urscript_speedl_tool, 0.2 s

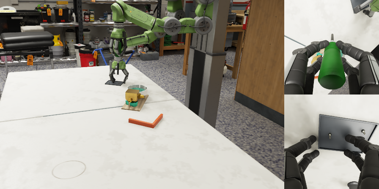R -143 577 1724, 0 100 8, -100 0 7, 59, tips 18 -39 146, 18 36 145, -18 36 144, -18 -37 145. L -128 340 1510, -2 100 1, 63 1 77, 12, tips 18 15 145, 18 -13 145, -18 -5 145, -18 6 146. Base. Camera 1355, 1 37 93, 100 -3 0

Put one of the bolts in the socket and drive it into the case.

speedl(in_tool([0.001, -0.004, 0.037, 0.00, 0.00, 0.00]), a=5) # right
rq_move(133) # right
set_thumb([0.000, 0.003, -0.008]) # right
set_index([0.000, 0.000, 0.000]) # right
set_middle([0.000, 0.000, 0.000]) # right
set_ring([0.000, 0.000, 0.000]) # right
speedl(in_tool([-0.002, 0.002, -0.002, 0.00, 0.00, 0.00]), a=5) # left
rq_move(255) # left
set_thumb([0.000, 0.000, 0.000]) # left
set_index([0.000, 0.000, 0.000]) # left
set_middle([0.000, 0.000, 0.000]) # left
set_ring([0.000, 0.000, 0.000]) # left
set_base([0.000, 0.000, 0.00])
